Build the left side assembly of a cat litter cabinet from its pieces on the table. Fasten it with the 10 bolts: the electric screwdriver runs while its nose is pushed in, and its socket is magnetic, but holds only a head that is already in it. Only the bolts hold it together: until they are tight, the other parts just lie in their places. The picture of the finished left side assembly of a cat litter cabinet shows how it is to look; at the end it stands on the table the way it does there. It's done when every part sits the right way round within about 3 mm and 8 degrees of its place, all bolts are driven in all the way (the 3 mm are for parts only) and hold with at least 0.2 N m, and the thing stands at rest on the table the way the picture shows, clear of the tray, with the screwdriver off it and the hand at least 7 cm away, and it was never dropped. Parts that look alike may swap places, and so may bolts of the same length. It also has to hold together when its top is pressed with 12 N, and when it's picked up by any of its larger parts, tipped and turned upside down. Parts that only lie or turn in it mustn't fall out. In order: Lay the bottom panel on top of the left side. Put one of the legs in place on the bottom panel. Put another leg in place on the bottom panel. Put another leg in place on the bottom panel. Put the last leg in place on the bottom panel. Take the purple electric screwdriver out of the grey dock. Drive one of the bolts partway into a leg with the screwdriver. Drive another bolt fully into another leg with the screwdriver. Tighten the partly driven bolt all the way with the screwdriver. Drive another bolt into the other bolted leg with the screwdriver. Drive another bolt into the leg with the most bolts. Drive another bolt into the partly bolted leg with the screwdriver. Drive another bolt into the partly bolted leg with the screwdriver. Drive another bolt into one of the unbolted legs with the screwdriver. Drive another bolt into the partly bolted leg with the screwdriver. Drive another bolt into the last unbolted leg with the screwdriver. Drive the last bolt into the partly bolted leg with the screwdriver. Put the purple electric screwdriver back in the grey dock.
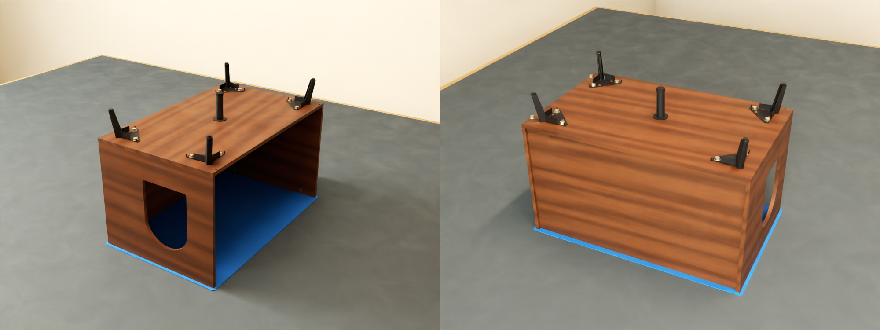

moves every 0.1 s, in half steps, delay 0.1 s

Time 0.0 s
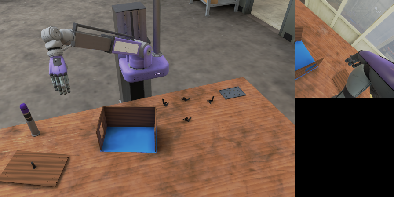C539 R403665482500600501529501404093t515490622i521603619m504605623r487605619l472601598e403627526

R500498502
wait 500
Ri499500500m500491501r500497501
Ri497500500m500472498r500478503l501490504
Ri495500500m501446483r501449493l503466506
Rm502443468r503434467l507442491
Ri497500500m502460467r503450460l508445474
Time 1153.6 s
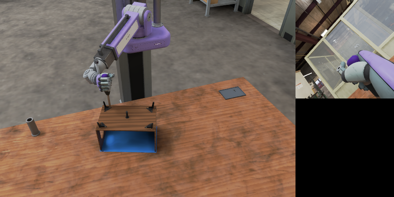C539 R460666491596487476473469409000t536565602i520531574m506529574r492526569l480528568e431677548

Ri501499494m499500499l502500485
hold
hold
hold
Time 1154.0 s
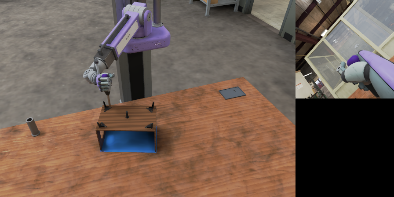C539 R460666491596487476473469409000t536565602i519531574m505529574r492526569l480527568e431678548

Rr500503484
hold
Ri500499494
R500504498
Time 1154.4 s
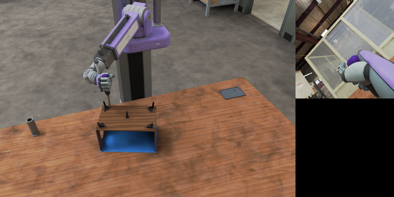C539 R460666491596487477474469409000t536565602i519531574m505529574r492526569l480527568e431678548

hold
Rm501500499
hold
hold
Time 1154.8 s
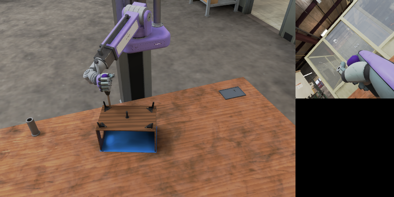C539 R460666490596487476473469409000t536565602i519531574m505529574r492526569l480527568e431677548

hold
hold
hold
hold
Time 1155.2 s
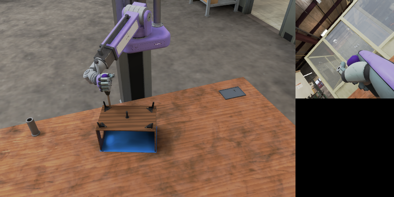C539 R460666490596487476473469409000t536565602i519531574m506529574r492526569l480527568e431677548

Ri501500494
R500502500
R500498498500500498500r499503485
R500496498500500500500m499500498
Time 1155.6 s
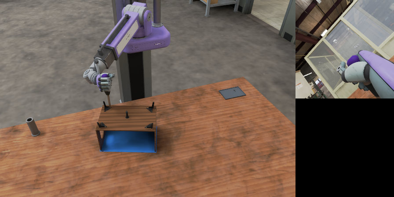C539 R460666490596487476474469409000t536565602i519532574m506529574r492526569l480527568e431677548

R500496500l503501485
R500498502500500500500i501499494
hold
R500500500
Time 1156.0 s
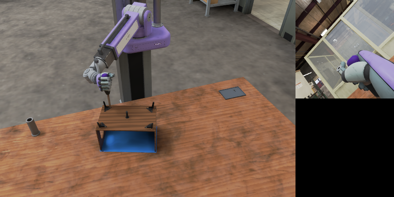C539 R461665490596488476474469409000t536565602i519532573m505529574r491526569l480527568e431676548

R500502498
R498506498500500498500m501500499
R498508498l502500485
R498506500500500498500
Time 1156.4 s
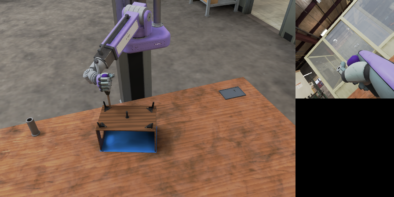C539 R460666490596487476474470408000t536565602i519532574m506529574r492526569l480527568e431677548

hold
R498504498500502498500
hold
hold
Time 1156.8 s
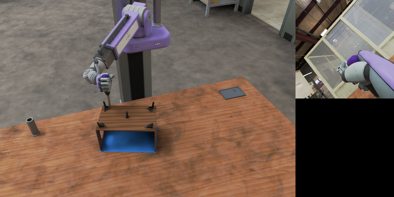C539 R460666490596487476473470408000t536565602i519532574m506529574r492526569l480527568e431677548

R500502500
hold
R500498500t498502498
R500496502498500500500
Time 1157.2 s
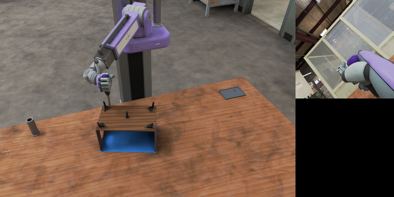C539 R460666490596487476473470409000t536565602i519532574m506529574r492526569l480527568e431677548

R500496502i501498494m499500499l503501485
R500498502
Rt498502500
hold
Ri501499494r500503485
hold
Rm501500499
Rl502500485
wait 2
Rt499503498
hold
R504500496502500502500i501500494
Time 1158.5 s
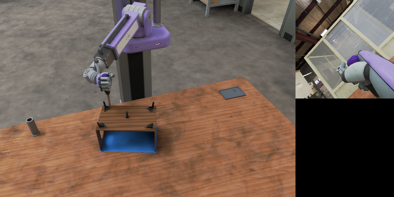C539 R461665490596487476473469409000t536565602i519531574m506529574r492526569l480527568e431677548

R509502489506500506500
R517506481511500511500t498504498
R526508472517500517500
R532512466521500521500
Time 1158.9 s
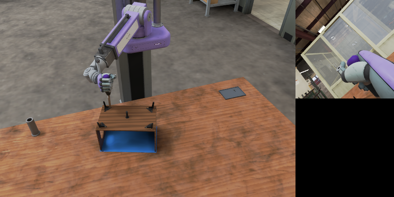C539 R464667487597497476476475406000t536566601i519532574m506529574r492526569l480527568e433673546

R534516464523500521500
R534520464523500521500
R536524464523500523500m499500499l503501485
R532524468521502521500t498503499
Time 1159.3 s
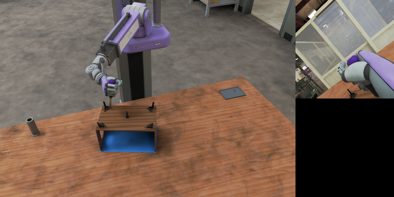C539 R471672479596516477479488403000t536566601i519532574m506529574r492526569l480527568e438667540

R528524472519502519500
R521520477517502515500
R515516481513500511500
R507506490508500508500r500503484
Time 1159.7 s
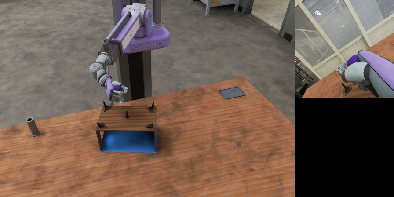C539 R475677474594528479479497402000t536565602i519532574m505529574r492526569l480527568e441663536

R504496498m501500499
R500488502t498503498i500499494
R500484502
R500486502l502500486
